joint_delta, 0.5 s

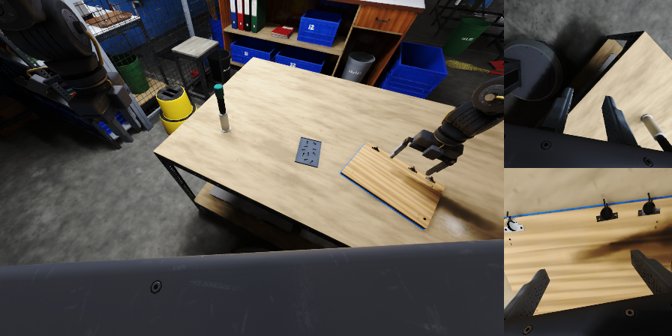R joints 107 72 -120 87 -77 5 -34, 440 -601 80, 0 -1 -100, -67 -74 1, 110. L joints 136 39 -121 120 -73 29 73, 448 290 277, 0 1 -100, 100 -6 0, 40. Torso joints 663. Base. Camera 120 -4 585, 54 -3 -84, -5 -100 0

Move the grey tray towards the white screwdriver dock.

R482385534586506506627500 L501500500499500501499500 B500500500
